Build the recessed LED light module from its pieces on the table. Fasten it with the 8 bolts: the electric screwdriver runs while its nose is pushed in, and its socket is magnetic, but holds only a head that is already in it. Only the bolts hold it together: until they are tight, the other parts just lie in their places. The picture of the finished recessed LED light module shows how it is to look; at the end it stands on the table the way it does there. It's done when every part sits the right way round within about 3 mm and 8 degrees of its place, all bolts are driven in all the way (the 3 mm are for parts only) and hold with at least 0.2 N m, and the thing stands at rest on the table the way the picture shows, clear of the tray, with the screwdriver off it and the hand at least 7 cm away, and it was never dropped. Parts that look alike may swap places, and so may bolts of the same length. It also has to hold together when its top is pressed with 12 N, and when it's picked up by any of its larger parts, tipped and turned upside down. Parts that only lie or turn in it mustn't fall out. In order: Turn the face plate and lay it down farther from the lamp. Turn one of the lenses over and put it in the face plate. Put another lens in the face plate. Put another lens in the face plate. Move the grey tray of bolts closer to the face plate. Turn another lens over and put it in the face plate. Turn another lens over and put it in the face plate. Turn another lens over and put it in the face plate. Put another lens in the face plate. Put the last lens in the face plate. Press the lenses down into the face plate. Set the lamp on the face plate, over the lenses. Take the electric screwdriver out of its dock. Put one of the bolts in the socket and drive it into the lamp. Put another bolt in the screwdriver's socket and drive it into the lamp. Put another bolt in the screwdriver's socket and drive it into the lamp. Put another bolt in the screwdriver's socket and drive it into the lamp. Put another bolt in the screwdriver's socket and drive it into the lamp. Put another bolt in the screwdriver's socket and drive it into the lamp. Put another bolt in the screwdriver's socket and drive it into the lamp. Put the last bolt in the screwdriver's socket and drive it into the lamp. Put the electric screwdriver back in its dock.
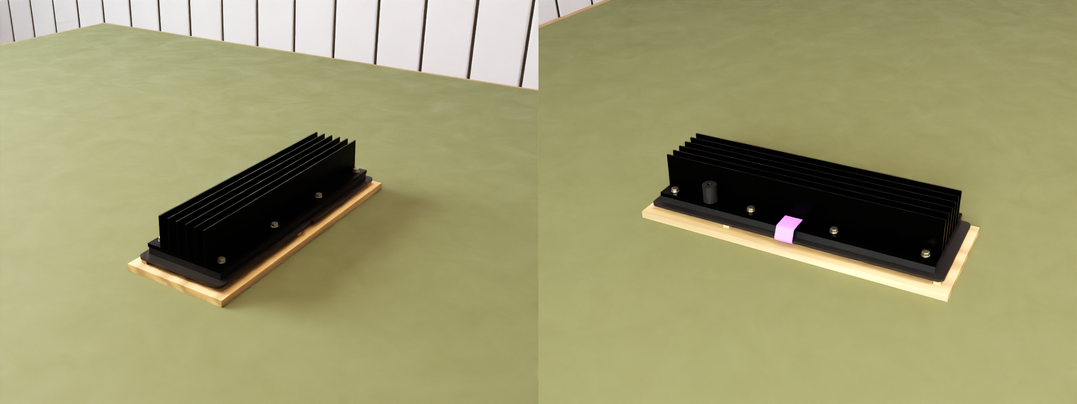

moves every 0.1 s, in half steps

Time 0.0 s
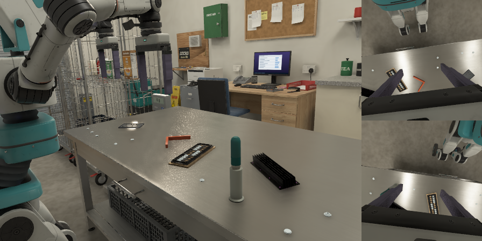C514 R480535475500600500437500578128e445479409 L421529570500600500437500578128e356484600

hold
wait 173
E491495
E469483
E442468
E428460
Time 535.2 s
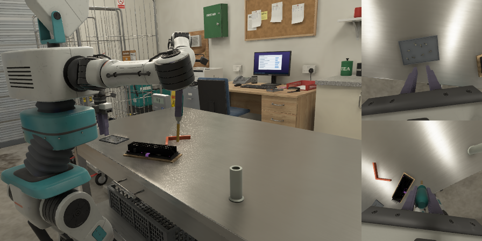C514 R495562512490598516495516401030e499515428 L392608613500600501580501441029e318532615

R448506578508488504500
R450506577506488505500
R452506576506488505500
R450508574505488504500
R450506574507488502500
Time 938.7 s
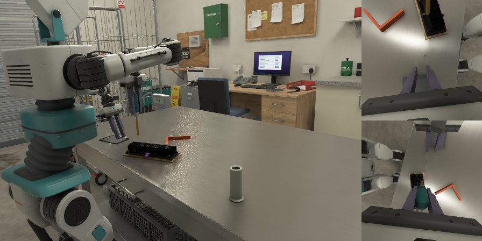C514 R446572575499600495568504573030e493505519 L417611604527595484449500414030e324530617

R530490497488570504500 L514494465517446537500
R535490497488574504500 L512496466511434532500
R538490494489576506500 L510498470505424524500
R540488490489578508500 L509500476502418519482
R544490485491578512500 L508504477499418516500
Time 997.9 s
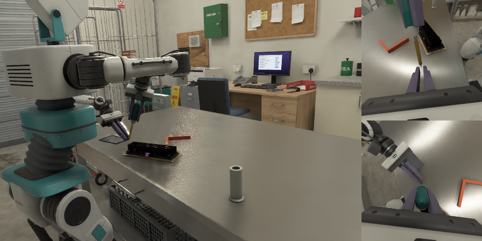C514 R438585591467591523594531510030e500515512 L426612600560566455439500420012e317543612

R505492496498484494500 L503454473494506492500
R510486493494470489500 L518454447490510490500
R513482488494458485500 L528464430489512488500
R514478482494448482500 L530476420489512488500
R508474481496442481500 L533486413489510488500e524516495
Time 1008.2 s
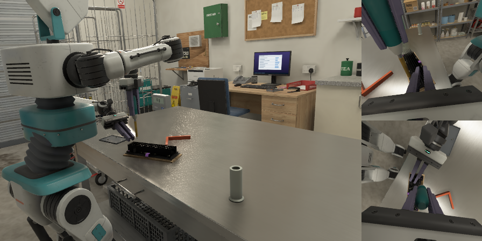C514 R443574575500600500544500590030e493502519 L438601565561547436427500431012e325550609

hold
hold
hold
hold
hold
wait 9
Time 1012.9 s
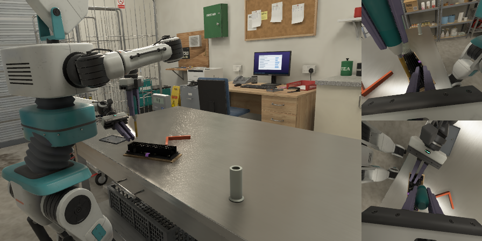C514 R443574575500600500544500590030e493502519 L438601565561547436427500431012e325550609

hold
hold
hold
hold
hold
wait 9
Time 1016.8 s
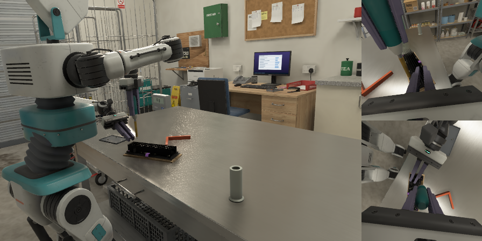C514 R443574575500600500544500590030e493502519 L438601565561547436427500431012e325550609

hold
hold
hold
hold
hold
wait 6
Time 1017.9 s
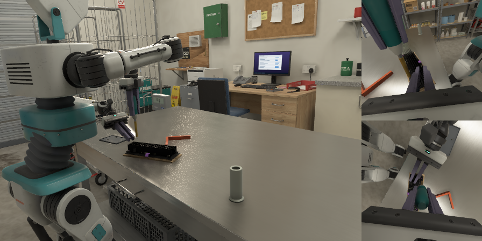C514 R443574575500600500544500590030e493502519 L438601565561547436427500431012e325550609

hold
hold
hold
hold
hold
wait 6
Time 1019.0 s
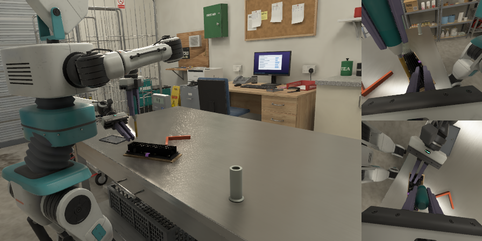C514 R443574575500600500544500590030e493502519 L438601565561547436427500431012e325550609

hold
hold
hold
hold
hold
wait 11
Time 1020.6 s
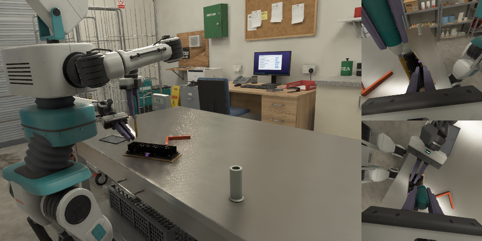C514 R443574575500600500544500590030e493502519 L438601565561547436427500431012e325550609

hold
hold
hold
hold
hold
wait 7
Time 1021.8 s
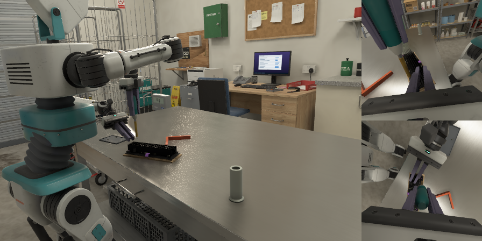C514 R443574575500600500544500590030e493502519 L438601565561547436427500431012e325550609

hold
hold
hold
hold
hold
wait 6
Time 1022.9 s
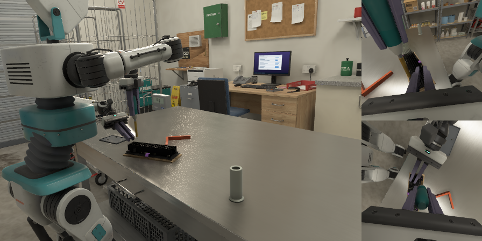C514 R443574575500600500544500590030e493502519 L438601565561547436427500431012e325550609

hold
hold
hold
hold
hold
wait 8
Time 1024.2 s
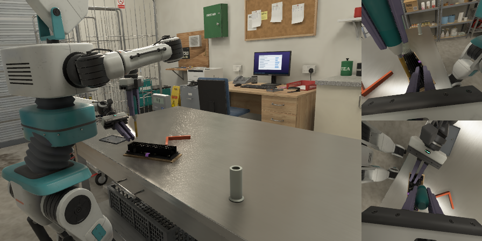C514 R443574575500600500544500590030e493502519 L438601565561547436427500431012e325550609

hold
R499500498
R497508500 L500504500
R495518504 L500510500
R494528505 L500516500
R492534503 L500518500
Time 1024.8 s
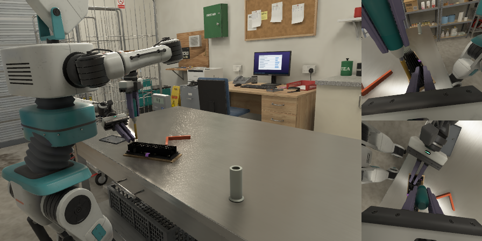C514 R442577576500600500544500590030e493504520 L438603565561547436427500431012e325551609

R493532500 L500516500
R496524498 L500510500
R499514498 L500508500
R502506499
R500502500
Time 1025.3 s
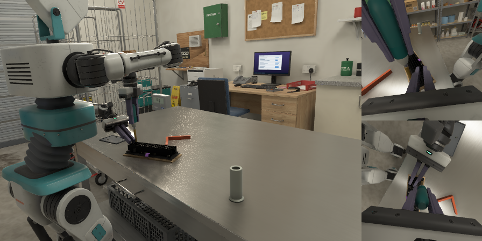C514 R441584575500600501544500590030e492507521 L439605565561546436427501431012e325553608

hold
R499502498
R499502496
R503502498
R506502501
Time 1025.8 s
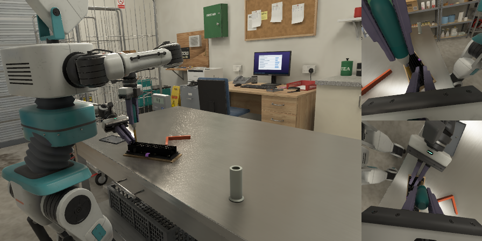C514 R441585575500600501544499590030e493507520 L439605565561546436427500431012e325553608

R502500503
R498500504499500498500
R497498502
R500498497
R505498496
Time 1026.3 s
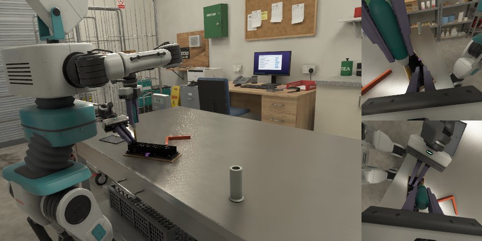C514 R441585575500600500544500590030e492508521 L439605565561546436427500431012e325553608

R507498500
R502500503
R499500506
R497500502
R496498498
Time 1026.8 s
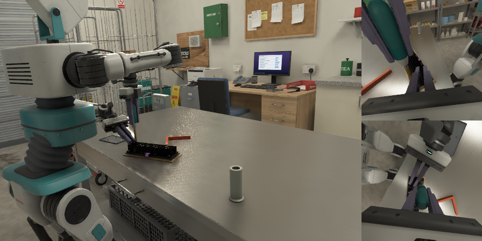C514 R441585576500600499544501590030e492508521 L439605565561546436427500431012e325553608

R498498497
R502500499
R503502500
R501504502
hold
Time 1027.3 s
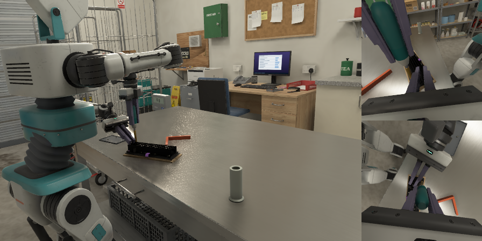C514 R441586575500600500544500590030e492508521 L439605565561546436427500431012e325553608

hold
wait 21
R500502500
R500506500
R500508500
R500512500
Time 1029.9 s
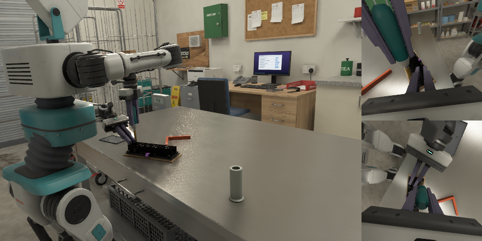C514 R441586575500600500544500590030e492508521 L439605565561546436427501431012e326553608

R500512500
R500512500
R502514499
R502514499
R502514499
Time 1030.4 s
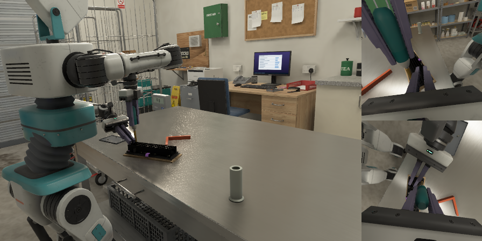C514 R441587575500600500544500590030e492509521 L439605565561546436427501431012e326553608

R500516500
hold
hold
hold
hold
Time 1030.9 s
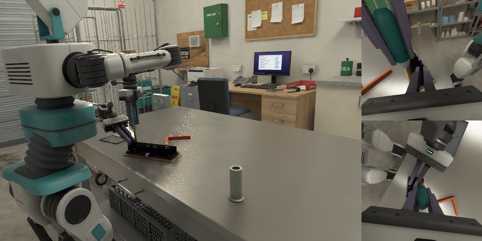C514 R441587575500600500544500590030e492509521 L439605565561546436427501431012e326553608

hold
hold
hold
hold
hold
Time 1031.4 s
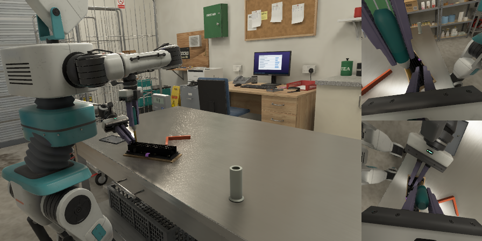C514 R441587575500600500544500590030e492509521 L439605565561546436427501431012e325553608

hold
hold
hold
hold
hold
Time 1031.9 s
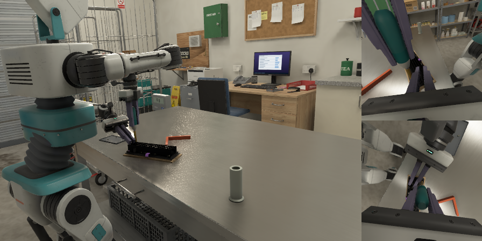C514 R441588575500600500544500590030e492509521 L439605565561546436427501431012e325553608

hold
hold
hold
hold
hold
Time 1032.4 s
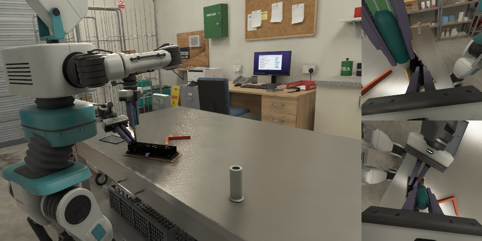C514 R441588575500600500544500590030e492509521 L439605565561546436427501431012e325553608

hold
hold
hold
hold
hold
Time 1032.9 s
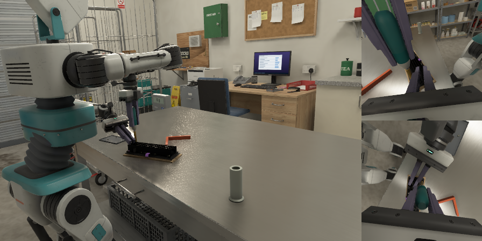C514 R441588575500600500544500590030e492509521 L439605565561546436427501431012e325553608

hold
hold
hold
hold
hold
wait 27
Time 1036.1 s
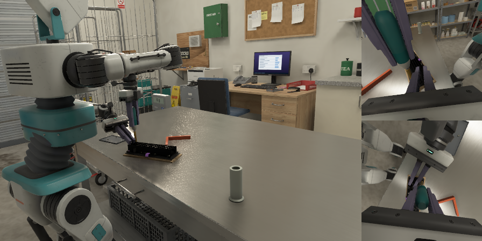C514 R441588575500600500544500590030e492509521 L439605565561546436427501431012e325553608

hold
hold
hold
hold
hold
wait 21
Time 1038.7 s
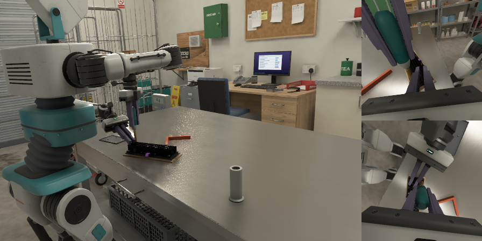C514 R441588575500600500544500590030e492509521 L439605565561546436427501431012e325553608

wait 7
R502506499
R502500499
R500490500
R500482500
R500462500
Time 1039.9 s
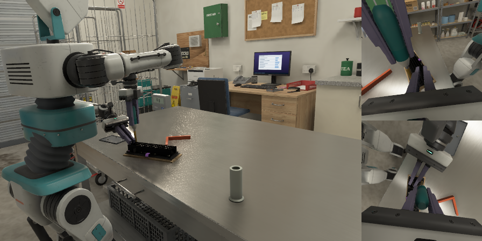C514 R441586575500600500544500590030e492508521 L439605565561546436427500431012e325553608

R502446503500502500500
R503454510496522501500
R502470519490548500500
R502484526488566501500 L497498500
R504490529487576502500e477492522 L496488501
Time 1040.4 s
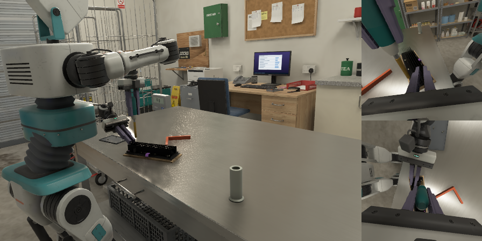C514 R442576579499600494571505571030e489503524 L438605565561546436427500431012e325552608

R507492527488580504500 L486478515506502505500
R511492524489580506500 L475476533513502510500
R513494520490580510500 L460486550519502518500
R515494516491582512500 L450496564522502523500
R514494512494580512500 L444502572525504524500
